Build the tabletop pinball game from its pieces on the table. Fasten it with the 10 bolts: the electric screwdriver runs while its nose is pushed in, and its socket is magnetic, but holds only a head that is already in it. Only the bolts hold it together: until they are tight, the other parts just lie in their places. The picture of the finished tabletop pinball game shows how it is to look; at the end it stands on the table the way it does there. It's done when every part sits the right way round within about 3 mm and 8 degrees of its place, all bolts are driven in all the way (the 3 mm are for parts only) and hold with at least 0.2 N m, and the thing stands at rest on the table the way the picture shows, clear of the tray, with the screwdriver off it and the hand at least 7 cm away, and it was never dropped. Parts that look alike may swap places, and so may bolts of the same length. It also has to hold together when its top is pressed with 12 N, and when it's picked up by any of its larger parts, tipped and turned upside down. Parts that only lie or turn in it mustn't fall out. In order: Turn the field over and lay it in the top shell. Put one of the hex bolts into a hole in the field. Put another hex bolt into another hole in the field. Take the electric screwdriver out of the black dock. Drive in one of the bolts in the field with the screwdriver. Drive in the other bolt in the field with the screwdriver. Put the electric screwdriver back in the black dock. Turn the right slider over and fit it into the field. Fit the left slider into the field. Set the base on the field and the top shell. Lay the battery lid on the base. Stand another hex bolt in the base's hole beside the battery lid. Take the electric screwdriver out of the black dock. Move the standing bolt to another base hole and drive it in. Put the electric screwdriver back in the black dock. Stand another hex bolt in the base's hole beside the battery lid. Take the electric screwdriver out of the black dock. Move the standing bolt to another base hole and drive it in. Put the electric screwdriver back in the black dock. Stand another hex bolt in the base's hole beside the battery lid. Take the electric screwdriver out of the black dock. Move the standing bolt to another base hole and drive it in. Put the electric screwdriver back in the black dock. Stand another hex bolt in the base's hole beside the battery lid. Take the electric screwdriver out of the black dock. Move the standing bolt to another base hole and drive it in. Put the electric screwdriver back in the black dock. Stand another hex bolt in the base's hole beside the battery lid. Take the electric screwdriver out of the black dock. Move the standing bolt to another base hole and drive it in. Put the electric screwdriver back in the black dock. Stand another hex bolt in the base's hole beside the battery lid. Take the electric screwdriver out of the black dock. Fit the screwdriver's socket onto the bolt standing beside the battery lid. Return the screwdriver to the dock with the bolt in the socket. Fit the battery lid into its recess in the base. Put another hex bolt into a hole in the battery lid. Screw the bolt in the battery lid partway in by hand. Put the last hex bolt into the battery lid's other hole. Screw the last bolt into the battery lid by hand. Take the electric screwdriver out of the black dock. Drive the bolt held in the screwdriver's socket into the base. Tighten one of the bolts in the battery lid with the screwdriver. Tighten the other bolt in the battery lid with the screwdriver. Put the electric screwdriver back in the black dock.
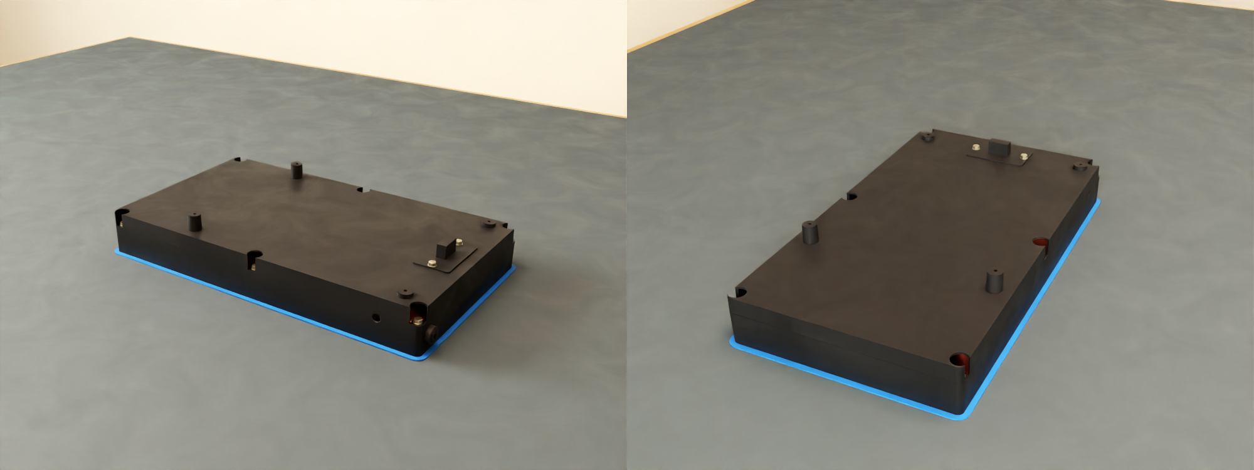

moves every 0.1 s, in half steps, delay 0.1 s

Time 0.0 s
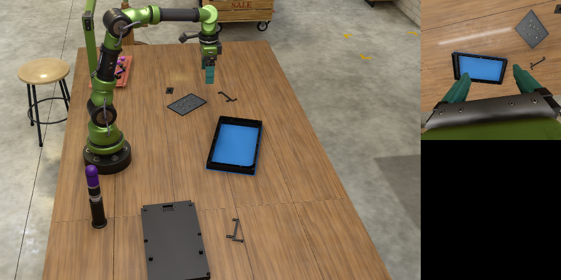C537 R503717633500600500486500599094e433653599

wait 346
R500490500
R499474502500500500460
R487474515501490498460
R471488532502474494460
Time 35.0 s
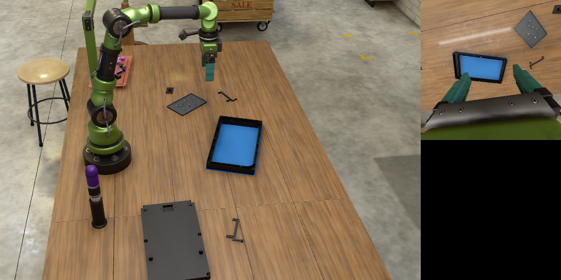C537 R503713633500600500485500599094e433653599

R456508551503460490500
R444528568504452487460
R442538576506448487460
R444540581508446488471
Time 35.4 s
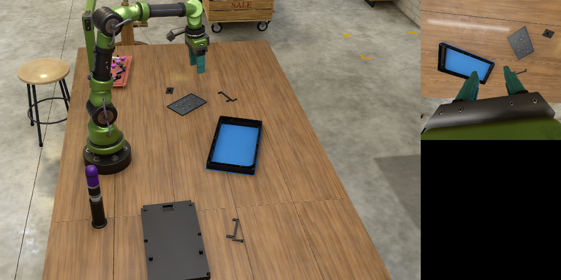C537 R492716646508600504455500589048e426651598

R448540584508446488500
R447538586510448489500
R448538588511448491500
R450538589511450493500
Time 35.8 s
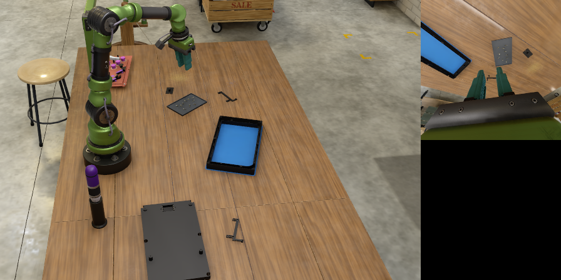C537 R480725664513598515423501564027e423651599

R449538591513452494500
R448536590512452495500
R444536589512452495500
R442534588513456498500
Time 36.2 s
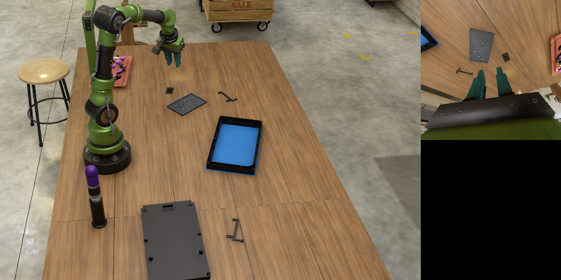C537 R469733684510596527405501531027e427652604

R441532586513458498500
R442530586511458499500
R439530585511460499500
R435530584513462500500
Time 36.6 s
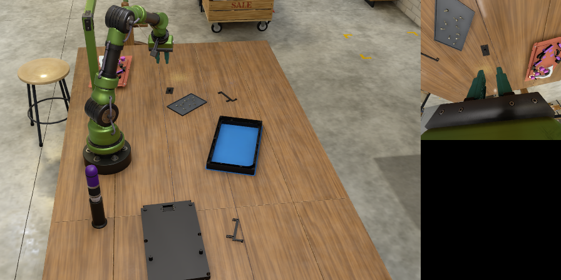C537 R455741703500593537400500499027e433656612

R433528583512462502500
R434526581511462504500
R432526579510462503500
R429528576510464503500
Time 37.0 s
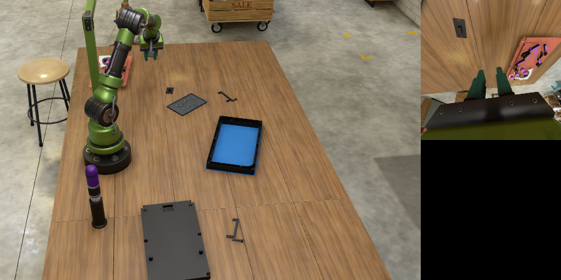C537 R440747721487590542404500470027e440662624

R426528573510466503500
R427526571509466505500
R423524568509466505500
R418524564509468505500
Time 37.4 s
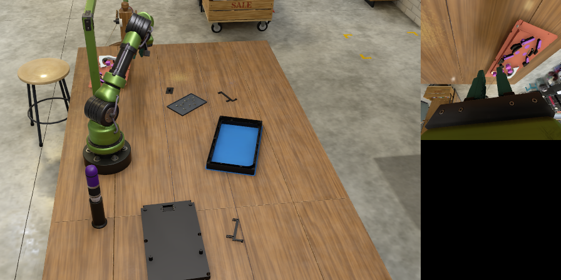C537 R423753737473586542416500446027e443673638

R414524558507470504500
R415526554506470506500
R421524548506472506500
R430522540504476506500e483568547
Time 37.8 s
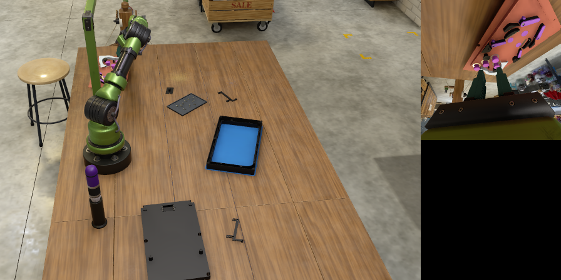C537 R404758749460583539431500428027e441687652

R446524531503482503500e490564537
R465532522503490503500
R481532513e501538515
R494526506502498501500
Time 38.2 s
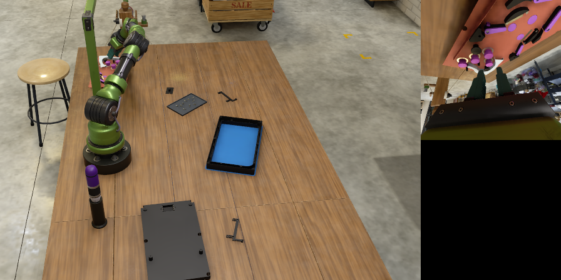C537 R393764755453581535440500420027e437700660

R501516503
hold
hold
hold
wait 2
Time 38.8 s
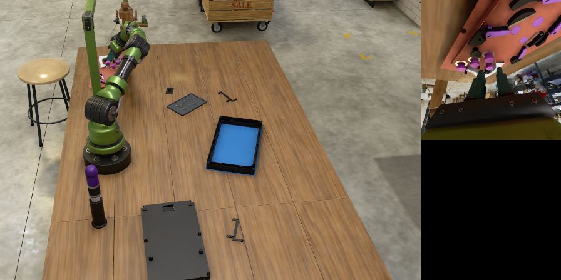C537 R393767756453581535440500420027e438704661

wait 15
R503508499
R506520496
R506530494
R501536496
R497534501
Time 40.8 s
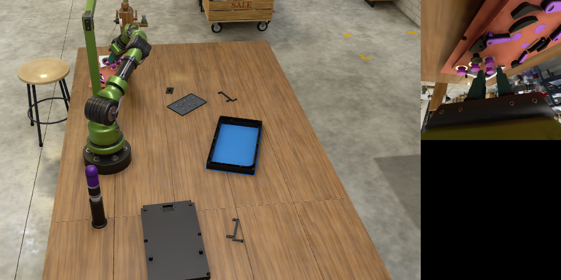C537 R394771755453581535440501420027e439705661

R492524504
R492514504
hold
hold
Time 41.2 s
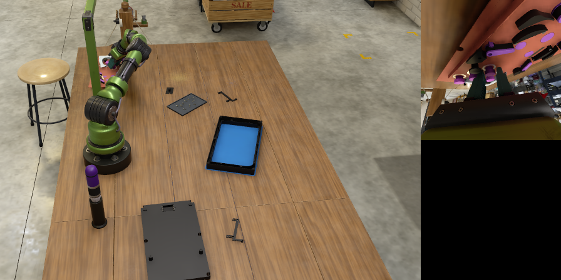C537 R393776755453581535440500420027e438708662

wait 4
R500500500500500500473
hold
hold
R500500500
